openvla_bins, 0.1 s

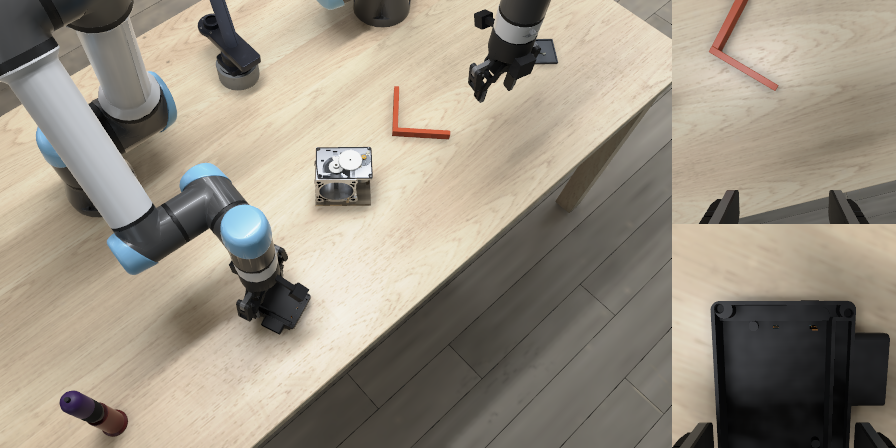R -137 136 1199, 1 46 89, -45 80 -40, 85. L 304 -262 1158, 0 45 89, 90 -40 20, 58. Camera 1163, 0 -46 -89

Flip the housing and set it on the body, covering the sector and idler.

128 128 128 128 128 128 255 128 128 128 128 128 128 174
